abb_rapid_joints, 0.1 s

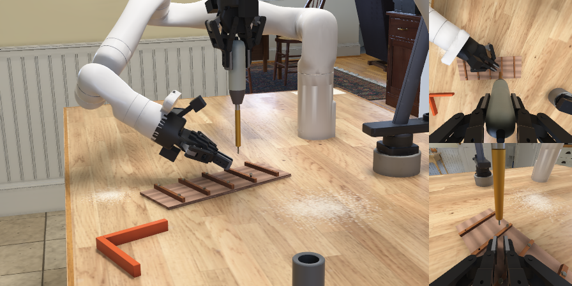R joints -2 80 -49 67 6 87 126, 384 -46 50, -81 30 -51, 34 94 0, 10. L joints 36 25 -23 85 10 72 10, 347 -33 266, 0 -1 -100, -94 -35 0, 36. Camera 678 1230 450, -21 -94 -27, -97 22 -3
T_ROB_R: MoveAbsJ [-2.4,79.6,-49.2,67.5,5.6,87.0,125.5], vmax, fine, tool0;
T_ROB_R: g_MoveTo 10.0;
T_ROB_L: MoveAbsJ [36.0,24.9,-23.3,84.8,9.9,72.2,9.5], vmax, fine, tool0;
T_ROB_L: g_MoveTo 35.6;

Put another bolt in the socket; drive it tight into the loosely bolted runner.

T_ROB_R: MoveAbsJ [-2.3,78.0,-48.4,70.1,7.4,83.0,125.3], vmax, fine, tool0;
T_ROB_L: MoveAbsJ [36.6,25.6,-23.2,83.9,10.1,72.4,9.0], vmax, fine, tool0;
T_ROB_L: g_MoveTo 25.8;
